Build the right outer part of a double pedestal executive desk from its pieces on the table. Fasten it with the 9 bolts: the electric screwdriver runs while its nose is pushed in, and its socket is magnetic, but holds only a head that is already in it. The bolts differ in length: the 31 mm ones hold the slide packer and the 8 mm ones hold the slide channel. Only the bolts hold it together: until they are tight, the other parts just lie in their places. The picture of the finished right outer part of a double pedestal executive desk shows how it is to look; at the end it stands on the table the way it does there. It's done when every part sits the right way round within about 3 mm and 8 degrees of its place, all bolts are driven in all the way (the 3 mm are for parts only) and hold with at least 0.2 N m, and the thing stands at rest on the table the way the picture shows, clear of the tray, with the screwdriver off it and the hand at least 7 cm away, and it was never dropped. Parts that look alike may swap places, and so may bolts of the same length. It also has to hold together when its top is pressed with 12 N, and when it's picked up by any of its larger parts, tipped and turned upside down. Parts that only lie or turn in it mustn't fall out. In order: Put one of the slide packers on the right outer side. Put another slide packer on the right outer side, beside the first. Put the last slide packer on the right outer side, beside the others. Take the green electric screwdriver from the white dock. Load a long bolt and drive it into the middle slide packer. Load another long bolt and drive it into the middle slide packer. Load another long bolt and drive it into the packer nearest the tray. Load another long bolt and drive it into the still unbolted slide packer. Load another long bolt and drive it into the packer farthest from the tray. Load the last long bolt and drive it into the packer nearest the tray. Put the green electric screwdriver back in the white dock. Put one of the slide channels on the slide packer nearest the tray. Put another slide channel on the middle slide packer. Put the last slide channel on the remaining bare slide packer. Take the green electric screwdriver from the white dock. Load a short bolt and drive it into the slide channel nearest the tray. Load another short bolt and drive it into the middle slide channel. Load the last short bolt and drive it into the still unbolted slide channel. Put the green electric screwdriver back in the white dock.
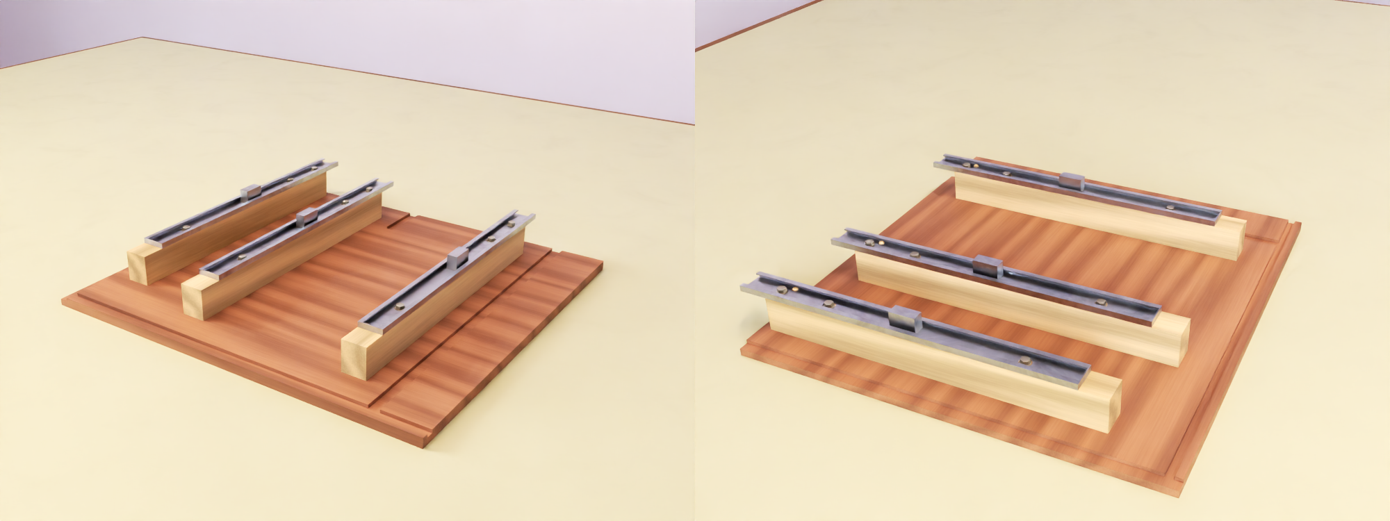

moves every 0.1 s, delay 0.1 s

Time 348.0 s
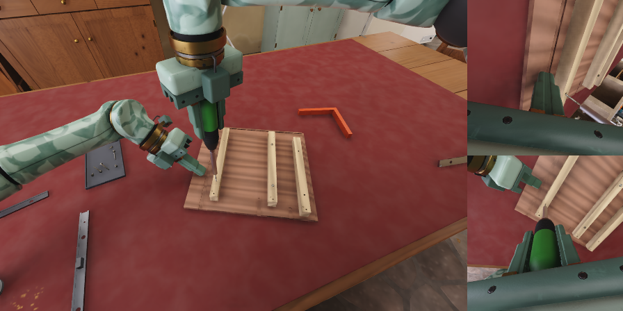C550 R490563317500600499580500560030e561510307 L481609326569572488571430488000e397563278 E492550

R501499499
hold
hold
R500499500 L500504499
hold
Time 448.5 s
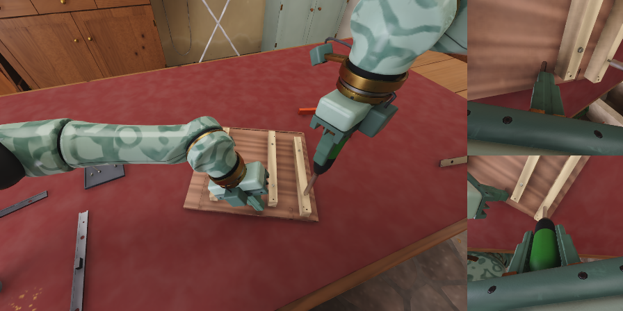C550 R541569307500600500579500561030e611523291 L516608301549586491585450485000e419551292 E492550

hold
hold
hold
R500504500
hold
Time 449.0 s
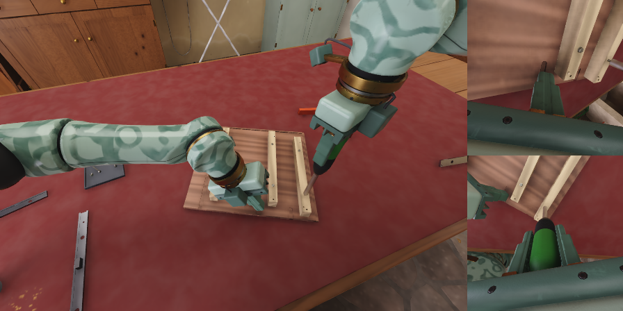C550 R541569307500600500579500561030e611523291 L516608301549586491585450485000e419551292 E492550

R500503500 L500504499
R500503500
hold
R500504500 L500503499
hold
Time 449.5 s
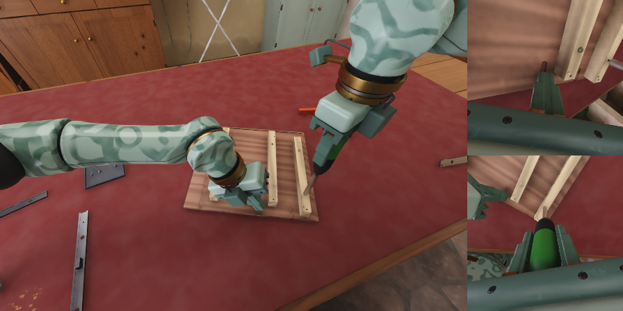C550 R541570307500600500579500561030e611523291 L516608302550586491585450485000e419551292 E492550

hold
hold
L500504499
hold
R500504500
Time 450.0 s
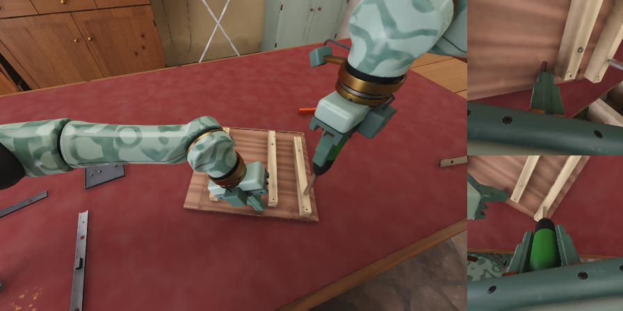C550 R541570307500600500579500561030e611523291 L516608302550586491585450485000e419551292 E492550

hold
hold
hold
hold
R500504500
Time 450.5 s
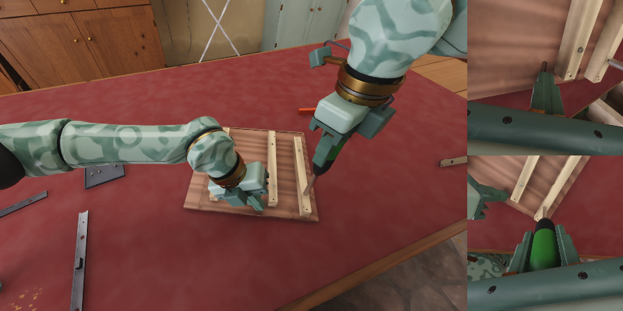C550 R541570307500600500579500561030e611523291 L516608302550586491585450485000e419551292 E492550

hold
hold
hold
hold
hold
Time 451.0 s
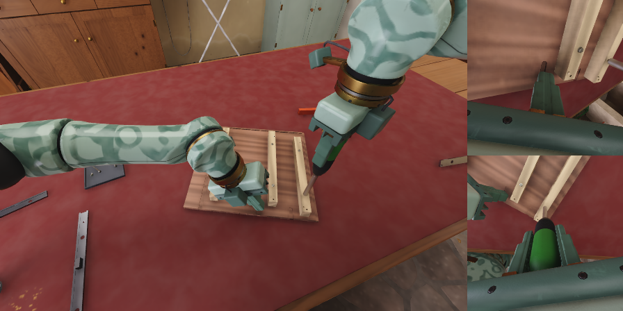C550 R541570307500600500579500561030e611523291 L516608302550586491585450485000e419551292 E492550

hold
R500504500
hold
hold
hold
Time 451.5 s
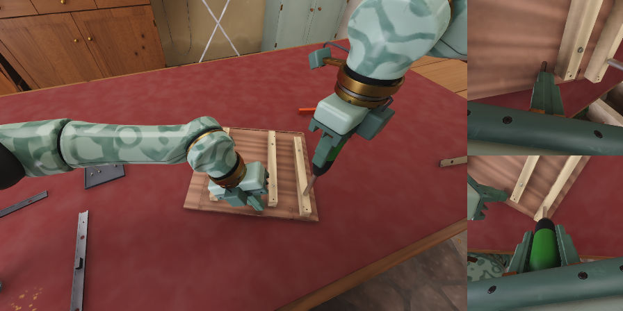C550 R541570307500600500579500561030e611523291 L516608302550586491585450485000e419551292 E492550

hold
hold
hold
R500504500
hold
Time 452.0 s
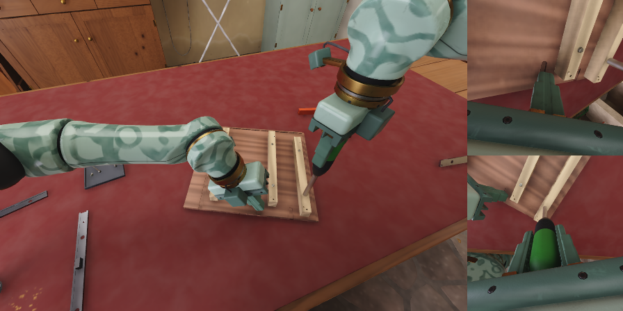C550 R541571307500600500579500561030e611523291 L516608302550586491585450485000e419551292 E492550

hold
hold
hold
hold
R500503500500501500500
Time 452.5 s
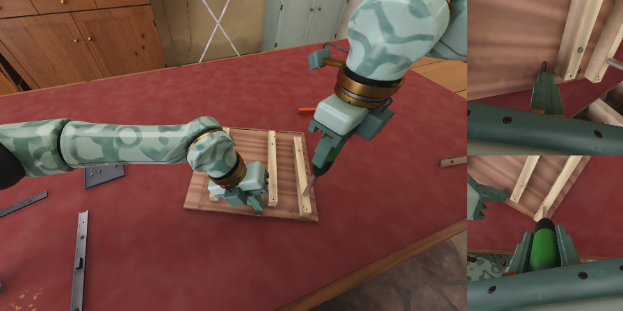C550 R541571307500600500579500561030e611524291 L516608302550586491585450485000e419551292 E492550

Re499521505
hold
hold
L500503499
hold
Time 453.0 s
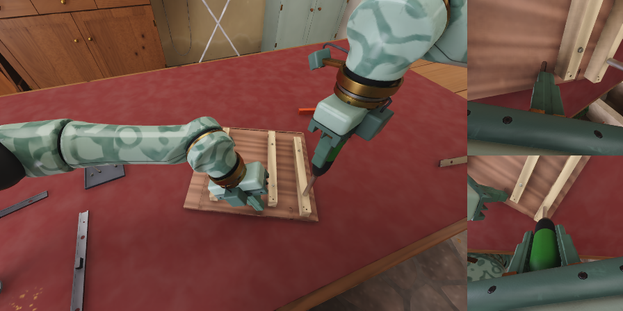C550 R541571307500600500580500561030e611529293 L516609302550586491585450485000e419551292 E492550

hold
L500504499
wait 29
R500502500
R500501500
R500499500
R500496500
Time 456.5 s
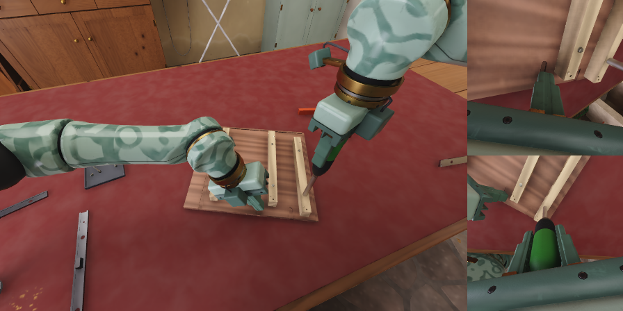C550 R541571307500600500580500561030e611528293 L516609302550586491585450485000e419551292 E492550

R501494500
R501489499 L500503499
R500483499
R499480500 L500501499
R499479500 L500495500
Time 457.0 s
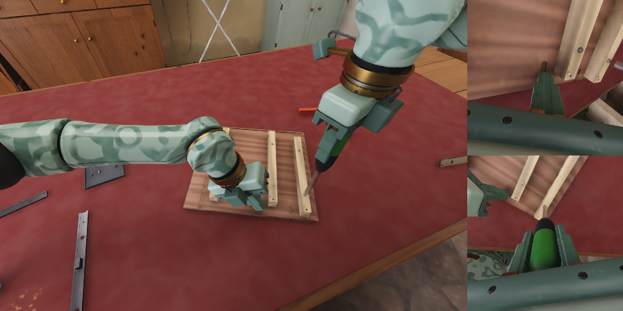C550 R542566307500600500580500561030e611526292 L516609301549586491585450485000e419551292 E492550

R500478500 L500488500
R500478499 L500479499
R499482499 L498475499501501500515
R499488499 L493475501502504501500
R500493500 L483480504504508502500
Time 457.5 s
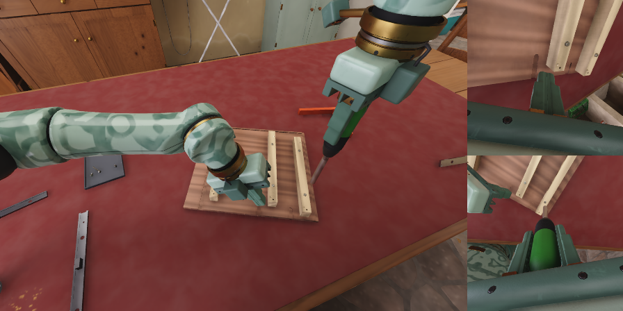C550 R541555307500600500580500561030e609520292 L516601301549587491585450485012e418546292 E492550

L470488508508515503500
L459495511512522503500
L453499512513525504500
L450502512513526505500
L449504513513527505500
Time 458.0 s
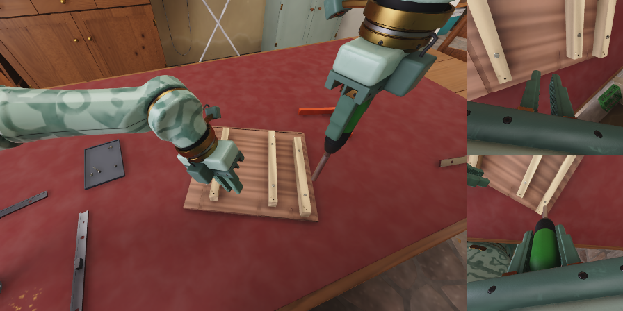C550 R541554307500600500580500561030e609519292 L498595306542590492578460452015e407538288 E492550

L448504515512527506500
R499499499 L449504515511527506500
L447503515511529506500
L445501515510530506500
L444500514510530507500
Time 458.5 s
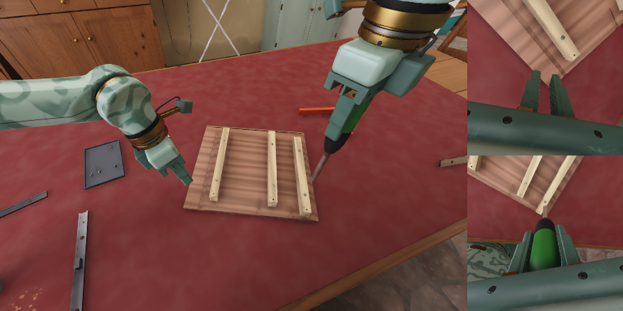C550 R541554307500600500580500561030e609519292 L471597314530595495545481413015e393532280 E492550

L445501513509530507500
L447502513508529507500
L448502513507529507500
L449502513506529507500
L447502514505531507500
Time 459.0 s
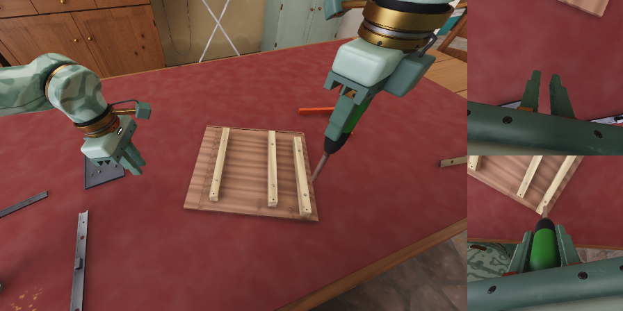C550 R541554307500600500580500561030e609519292 L442598322517598497493498400015e385527271 E492550

L445503515505531507500
L447504516504530507500
L453506514503527507500
L461510511502522507500
L471513508502516505500
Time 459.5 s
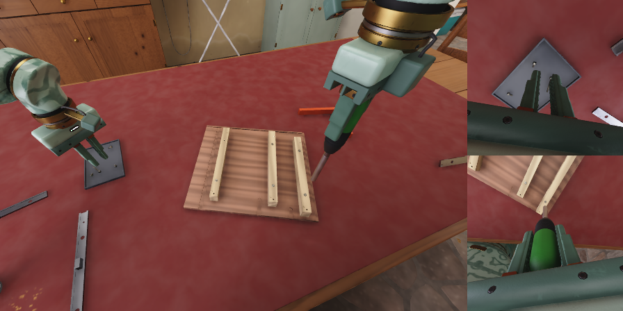C550 R541554307500600500580500561030e609519292 L415600330505600499441502419015e381526267 E492550

L484516504501510503500e501504502
L493517501
L498512500500501501500
L499506500
L500502499
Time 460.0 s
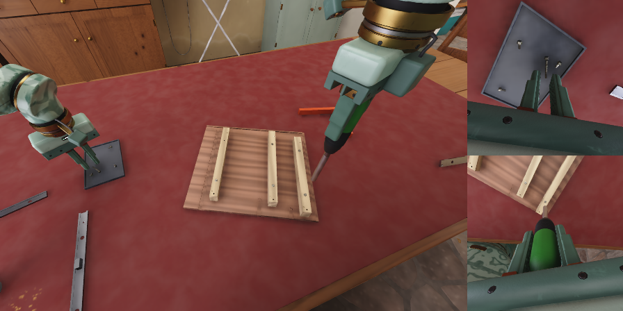C550 R541554307500600500580500561030e609519292 L406607332500600499429500430015e381528268 E492550

hold
hold
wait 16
L500500499
L501502498501498500500
L501504498501497500500
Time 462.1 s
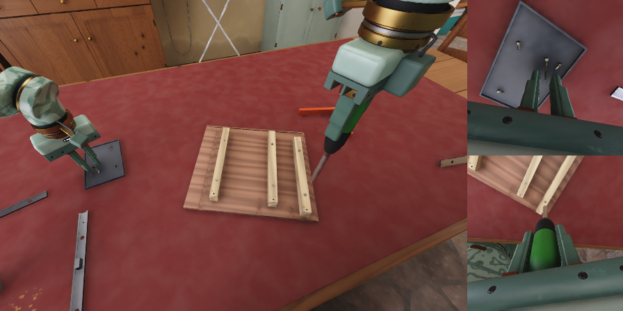C550 R541554307500600500580500561030e609519292 L406608332500600500429500430015e381529268 E492550

L501505498500498500500
L501505498
L500505499
L500503499
hold
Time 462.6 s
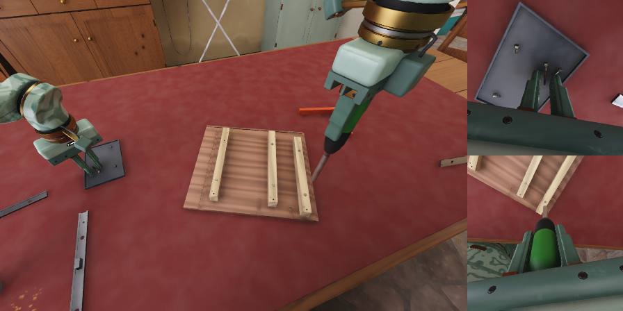C550 R541554307500600500580500561030e609519292 L406611331500600500431500428015e381530268 E492550

hold
L500502500500500500485
hold
L500502499
hold
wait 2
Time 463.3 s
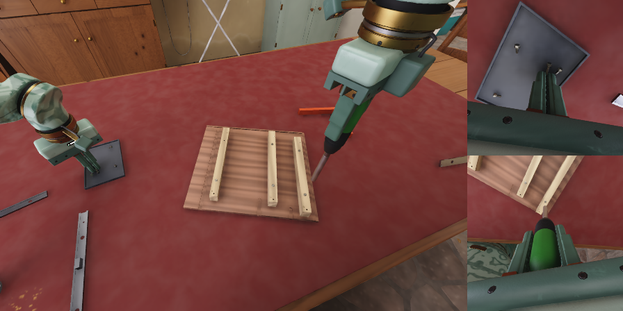C550 R541554307500600500580500561030e609519292 L406611331500600500431500428002e381530268 E492550

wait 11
R499499500
R494498501500502502500 L500500499
R487497502499505505500 L500496499
R474496504497509510500 L500486499
R461494506496513515500 L502475499500499499500
R450492509495517519500 L506468497500497497500
